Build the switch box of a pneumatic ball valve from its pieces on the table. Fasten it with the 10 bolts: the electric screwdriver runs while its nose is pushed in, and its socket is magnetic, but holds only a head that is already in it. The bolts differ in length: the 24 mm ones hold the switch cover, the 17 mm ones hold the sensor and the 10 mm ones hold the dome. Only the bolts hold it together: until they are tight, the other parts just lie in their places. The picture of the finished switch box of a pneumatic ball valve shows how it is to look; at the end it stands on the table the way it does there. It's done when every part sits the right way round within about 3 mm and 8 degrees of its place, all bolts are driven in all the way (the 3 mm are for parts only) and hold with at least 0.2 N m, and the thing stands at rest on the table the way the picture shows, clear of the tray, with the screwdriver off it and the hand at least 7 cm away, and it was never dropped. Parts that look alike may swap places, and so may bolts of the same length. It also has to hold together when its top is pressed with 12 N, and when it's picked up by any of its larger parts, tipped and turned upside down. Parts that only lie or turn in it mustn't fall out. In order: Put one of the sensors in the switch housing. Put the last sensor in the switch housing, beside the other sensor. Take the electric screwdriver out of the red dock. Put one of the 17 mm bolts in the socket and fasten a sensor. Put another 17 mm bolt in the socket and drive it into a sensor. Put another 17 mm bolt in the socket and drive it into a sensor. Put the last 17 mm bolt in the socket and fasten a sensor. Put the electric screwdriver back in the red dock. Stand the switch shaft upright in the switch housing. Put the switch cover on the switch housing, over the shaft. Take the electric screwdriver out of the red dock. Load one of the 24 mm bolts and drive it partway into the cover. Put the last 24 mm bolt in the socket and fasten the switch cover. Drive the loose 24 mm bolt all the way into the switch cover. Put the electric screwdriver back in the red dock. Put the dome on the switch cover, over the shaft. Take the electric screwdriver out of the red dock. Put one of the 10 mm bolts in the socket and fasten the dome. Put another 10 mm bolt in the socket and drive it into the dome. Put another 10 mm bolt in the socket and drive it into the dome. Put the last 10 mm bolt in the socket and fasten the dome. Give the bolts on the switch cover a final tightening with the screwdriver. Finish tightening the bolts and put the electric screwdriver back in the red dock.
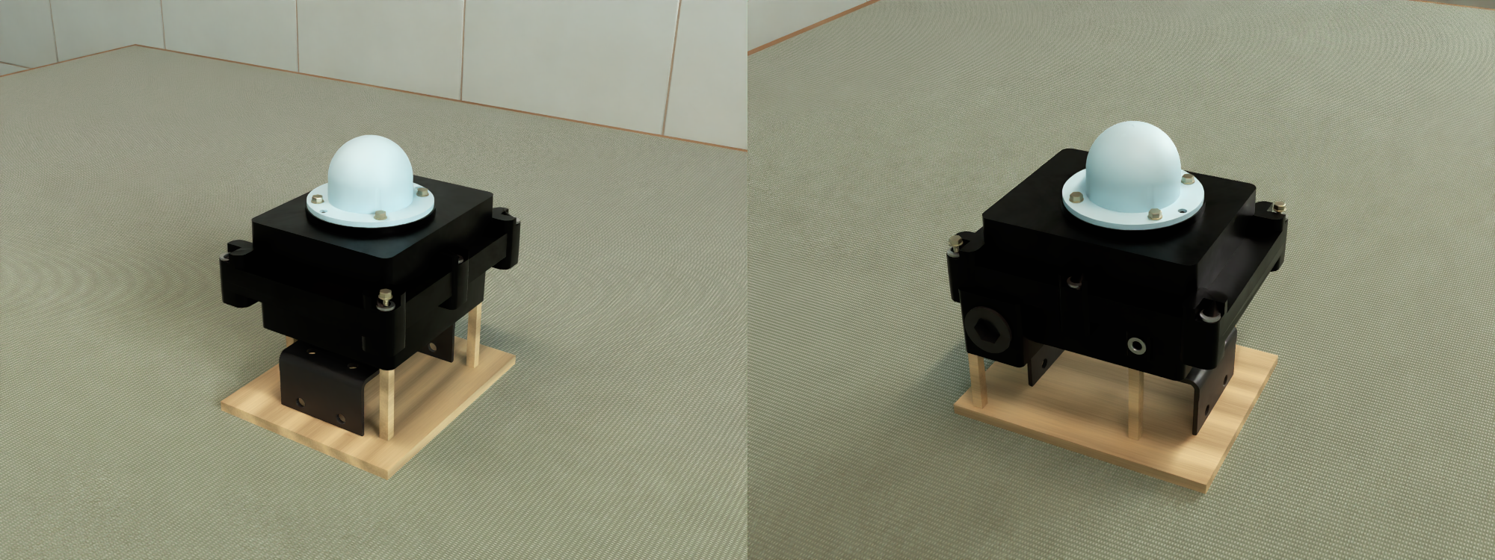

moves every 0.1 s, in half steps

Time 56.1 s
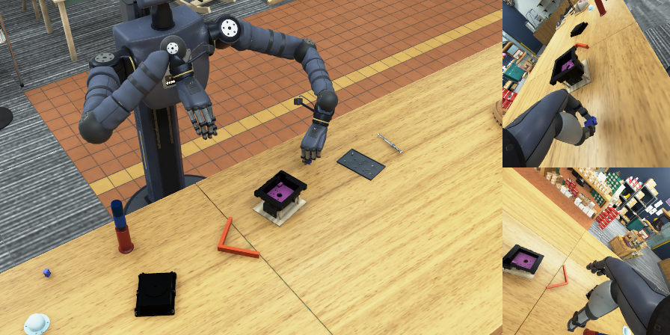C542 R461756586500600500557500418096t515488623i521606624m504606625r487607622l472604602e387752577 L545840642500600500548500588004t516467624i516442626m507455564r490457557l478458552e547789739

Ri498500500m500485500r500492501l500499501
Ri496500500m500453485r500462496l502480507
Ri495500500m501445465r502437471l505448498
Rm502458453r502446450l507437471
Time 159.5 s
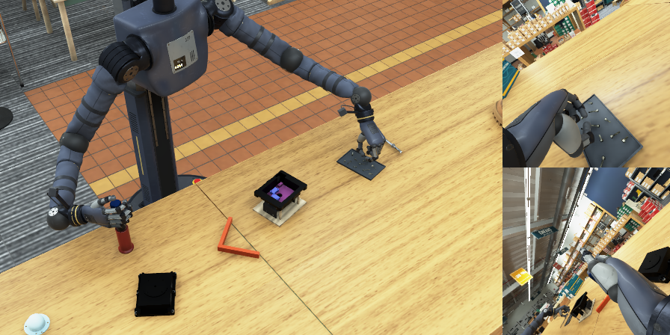C542 R402805561582483555552479417000t565595580i523580605m505584611r487579606l468569591e346812632 L597844646486598490442500581002t518465606i518441608m506457574r490460566l479461560e534790725

hold
Ri500495498m500495498r500495498
Ri500487493m500486492r501486492
R498500501i500488493m500486492
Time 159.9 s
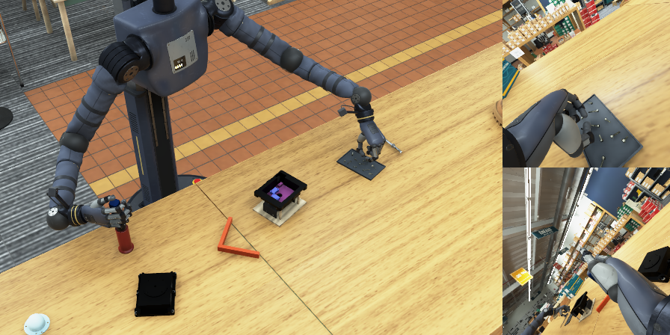C542 R402805561582483555552479417000t565595580i523575603m505578608r487573603l468569591e346812632 L597844646486598490442500581002t518465606i518441608m506457574r490460566l479461560e534790725

Ri500489492m500487491r501488491
Ri500501500m500489490r500490490
Rm500490490r500491490
R498500501m500491489r500496496
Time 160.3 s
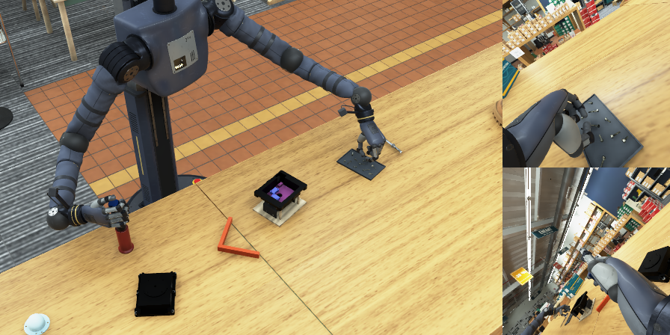C542 R402805561581483556552479417000t565595580i523570599m504562595r488559592l468569591e346812632 L597844646486598490442500581002t518465606i518441608m506457574r490460566l479461560e534790725

Ri500498498m500499499r500499499l501495496
Rt498501499m501499498r500498498
Rt497502499i500496497m501498497l501495496
Rt496502499i500495496r500497497l501496498
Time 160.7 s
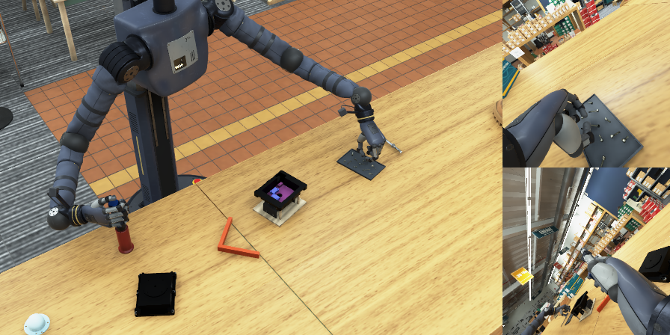C542 R402805561581483556552479417000t563596579i523568597m505559593r488557591l469565588e347812632 L597844646486598490442500581002t518465606i518441608m506457574r490460566l479461560e534790725

Rt495502499i500495496m500497496r500497496l501496497
Rt495502499i499495495m500497495r500497496l500496497
Rt495502499i499495496m500497495r500497496l500496497
R494502501501502502500
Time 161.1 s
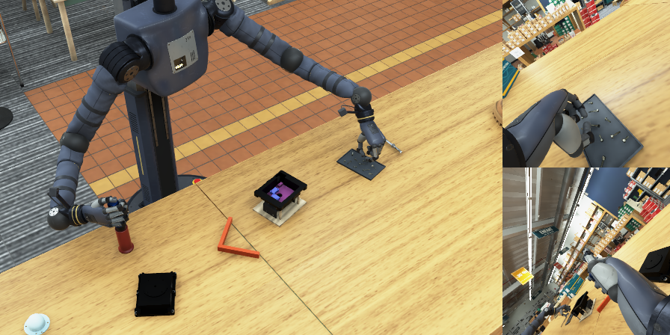C542 R403805561581483556552478418000t557599578i522563594m505556590r487554588l469561586e347812632 L597844646486598490442500581002t518465606i518441608m506457574r490460566l479461560e534790725

Rt497501500i500497497m500497496r501498497
Rt498501500i500497497r501498497
R495504498i500497497m500498496
R497496499i500497497m500498496r500498497l501498499
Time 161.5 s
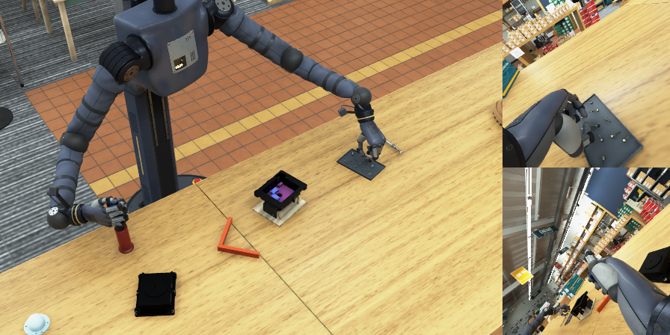C542 R402805561581484556552479417000t555600578i522561592m505553588r488552587l469560586e346812632 L597844646486598490442500581002t518465606i518441608m506457574r490460566l479461560e534790725

R499482498503502505500i500497497m500498496r500498497
R503468496503502507500i500497497m500498496r500498497
R507458497503502507500i500497497m500498496r500498497l500498499
R512454497504502509500i500497497m500498496r500498497
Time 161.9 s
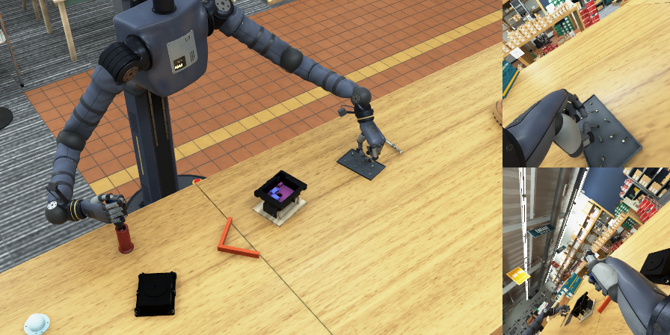C542 R403799560582485555553483417000t554600578i522557590m505550586r488549585l470558585e344810633 L597844645486598490442500582002t518465606i518441608m506457574r490460566l479461560e534790725

R515448495506502513500i500497496m500498496r500498497l500498499
R513436494503502512500m500498496r500498497
R505426496t502499500i500497496m500498496r500498497l501498499
R501430497501500502500t504498501m500498496r500498497
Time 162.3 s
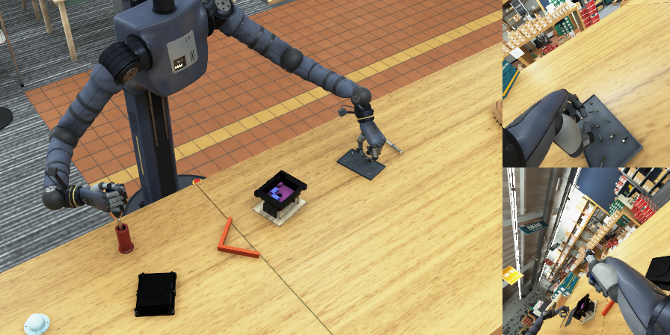C542 R406786559584489554553489416000t555600578i522554588m505547584r488546583l470557585e339806631 L597844645486598490442500581002t518465606i518441608m506457574r490460566l479461560e534790725

R502444499t507497501i500498496m500498496r500498497l500498499e482480491
R503466501t508496501i500498496m500499495r500499496l500498499
R500486500i500498496m500499495r500499496l500498499
Ri500498496m500499495r500499496l501498499
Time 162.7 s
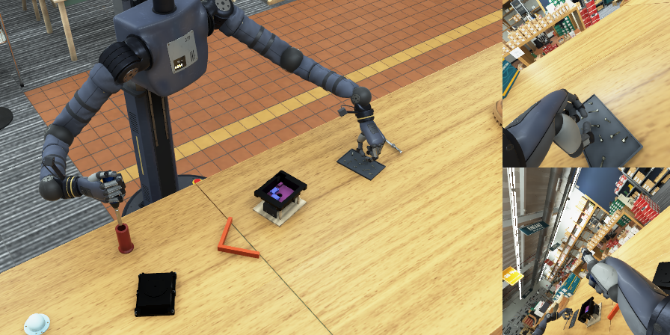C542 R406779559584489554553490416000t563596579i522551586m505544581r488543580l470555584e336803630 L597844646486598490442500581002t518465606i518441608m506457574r490460566l479461560e534790725

R500498500498500501500i500498496m500499496r500499496l500498499
R501498502i500498496m500499495r500499496l500498499
Ri500498496m500499495r500499496l500498499
Ri500498496m500499495r500499496l501499499
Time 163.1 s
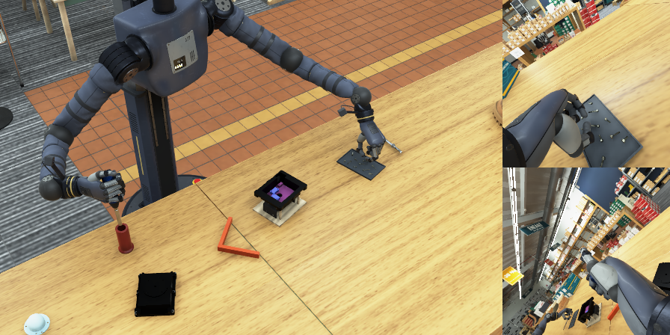C542 R406778559584489554553489416000t564595579i522548584m505541579r488541578l470553583e336803630 L597844646486598490442500581002t518465606i518441608m506457574r490460566l479461560e534790725

Ri500498496m500499495r500499496l501499498
Rl500499498
Ri500498496m500499495r500499496
Rl500499498
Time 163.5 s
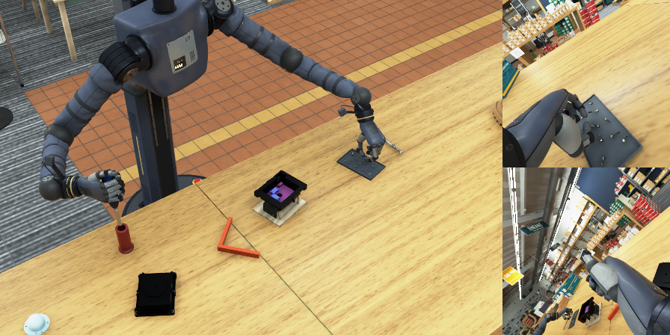C542 R406778559584489554553489416000t564595579i522546582m505540577r489539577l471552581e336803630 L597844645486598490442500581002t518465606i518441608m506457574r490460566l479461560e534790725

Ri500498496m500499495r500499496
Ri500499496m500500495l500499498
Ri500499496m500500495r500499496
Ri500499496m500500495l500499498
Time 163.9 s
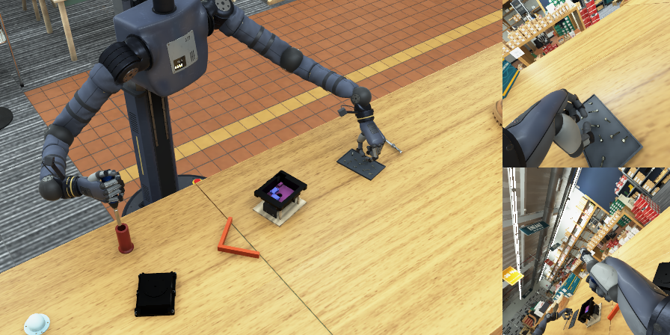C542 R406778559584489554553489416000t565595579i522544581m505538576r489538575l471551580e336803630 L597844645486598490442500581002t518465606i518441608m506457574r490460566l479461560e534790725

Rm500500495r500499496
Ri500499496m500500495l500499498
Rm500500495r500499496
Ri500499495
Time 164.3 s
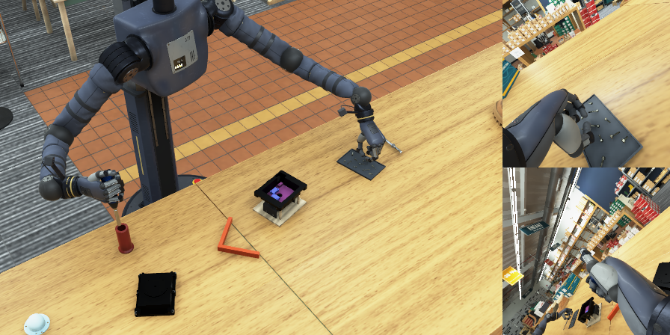C542 R406778559584489554553489416000t565595579i522544581m505537575r489536574l470550579e336803630 L597844645486598490442500581002t518465606i518441608m506457574r490460566l479461560e534790725

Rm500500494r500500496l501499498
Ri500499495r500500496
hold
Ri500499495m500500494r500500496l500499498
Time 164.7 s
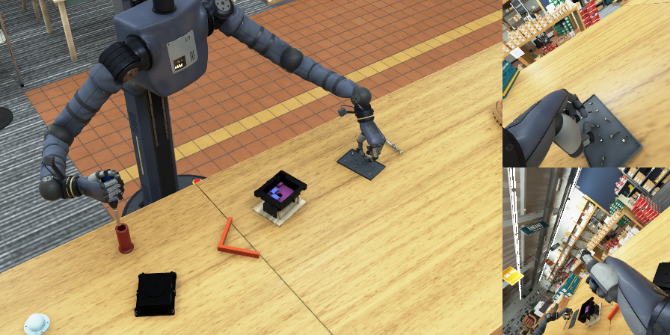C542 R406778559584489554553489416000t565595579i522543580m505536574r489536574l471549579e336803630 L597844645486598490442500581002t518465606i518441608m506457574r490460566l479461560e534790725

hold
Rr500500496
Ri500499495l500499498
Rr500500496
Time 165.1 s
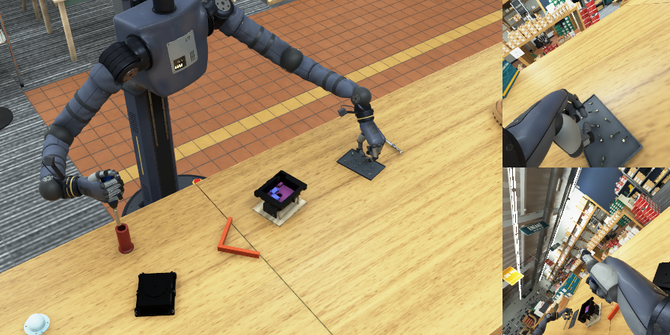C542 R406778559584489554553489416000t565595579i522542580m505536574r489535573l471549578e336803630 L597844645486598490442500581002t518465606i518441608m506457574r490460566l479461560e534790725

hold
Ri500499495m500500494r500500496l500499498
hold
hold
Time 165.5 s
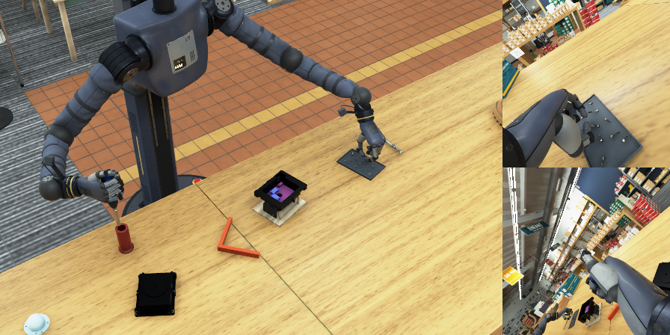C542 R406778559584489554553489416000t565595579i522541579m505535573r489535573l471548578e336803630 L597844645486598490442500581002t518465606i518441608m506457574r490460566l479461560e534790725

Rr500500496l500499498
hold
hold
Ri500499495r500500495
Rl500499498 L498502501
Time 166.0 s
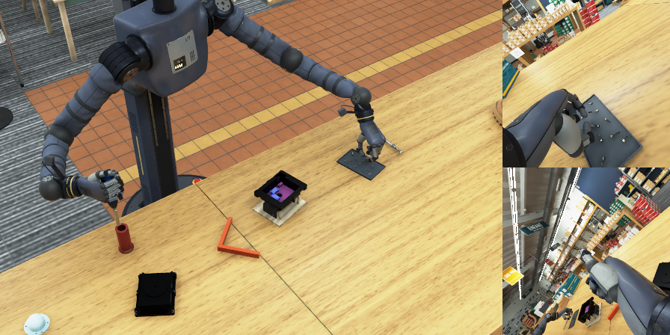C542 R406778559584489554553489416000t565595579i522541579m505535573r489534572l471547578e336803630 L597844645486598490442500581002t518465606i518441608m506457574r490460566l479461560e534790725

L499510503
Rm500501494 L497518504
Rl500499498 L497522504
L499522503
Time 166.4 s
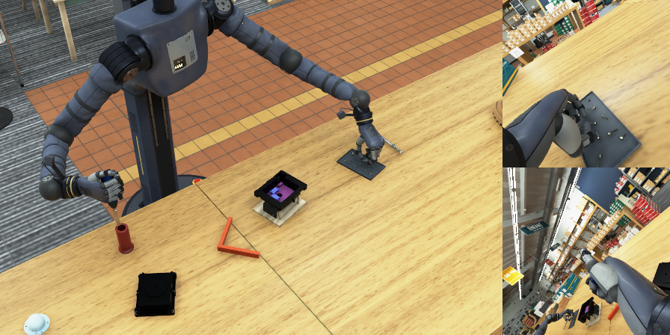C542 R406778559584489554553489416000t565595579i522541579m505535573r489534572l471547578e336803630 L596848646486598490442500582002t518465606i518441608m506457574r490460566l479461560e533791725

L500522504
Ri500499495m500501494 L500520504
Rl500499498 L501518502
L501514502
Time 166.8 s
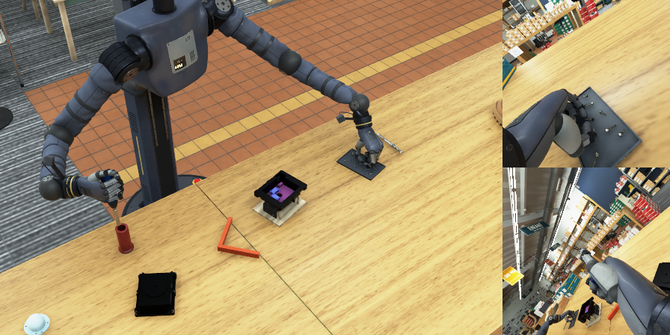C542 R406778559584489554553489416000t566595579i522540579m505534572r489534572l471546577e336803630 L597852646486598490442500582002t518465606i518441608m506457574r490460566l479461560e532792723

L500506500
Rm500501494 L500506500502500499500
Rr500500495
hold
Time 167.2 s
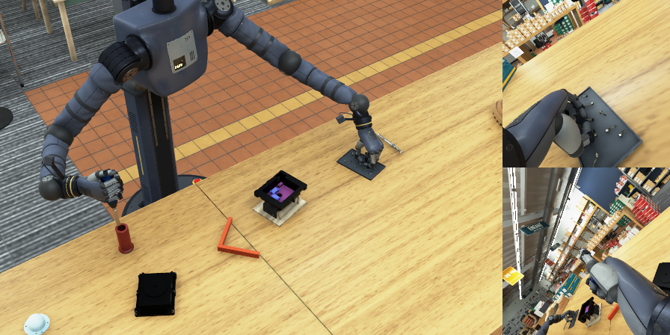C542 R406778559584489554553489416000t566594579i522540578m505534572r489534571l471546577e336803630 L597852646486599490442500582001t518465606i519441607m506457574r490460566l479461560e532792723

Lt500498499i500502499m500500499r500500499l500500499
Ri500499495l500499498 Lt501495498i501504498m500500497r500500497l500500497
Rm500501494 L499504503
Li500503499m500500497r500500497l501500497
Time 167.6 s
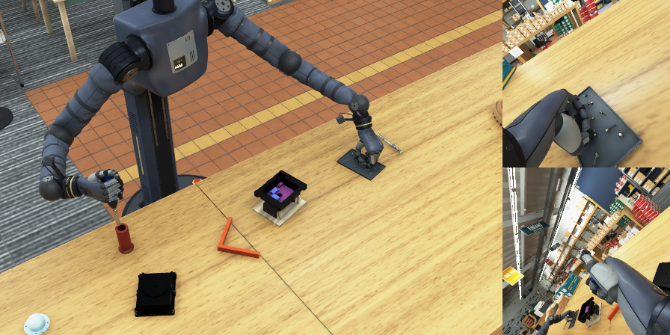C542 R406778559584489554553489416000t566594579i522540578m505534572r489533571l471546577e336803630 L597852647486599490442500582000t518461604i519445605m506457572r490460563l479461557e532792723

Lt500498500i500502500m500500497r500500497l501499498
Lm500500497l501499498
Rm500501494 Lt500498500i500502500m500500497r500500497l500500498
L500502500i500502500m500500497l500500498
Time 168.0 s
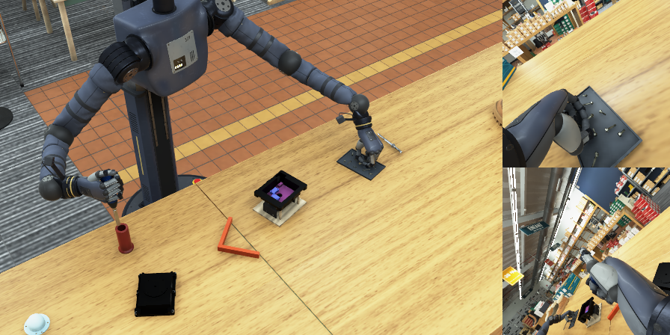C542 R406778559584489554553489416000t566594579i522540578m505534572r489533571l471546577e336803630 L597852647486599490442500582000t518460604i519446606m506456568r490460560l479460554e532792723

Lt500497500i500503500m500500497r500499497l500500498
Lt500497499m500500497l500500498
Lm500500497r500499498l500499498
Lt500496499i501503499m500499498
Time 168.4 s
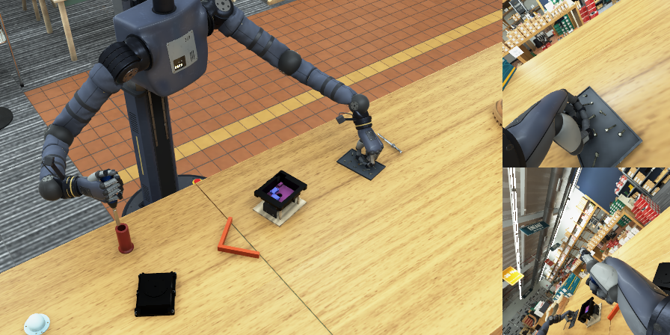C542 R406778559584489554553489416000t566594579i522540578m505534572r489533571l471546577e336803630 L597852646486599490442500582000t518460605i519447606m506456564r490459557l479459552e532792723

Lm500499498r499499499l500499499
L500502500m500499499l500499499
Lt500496498i500504498r500499499
Lr500499499
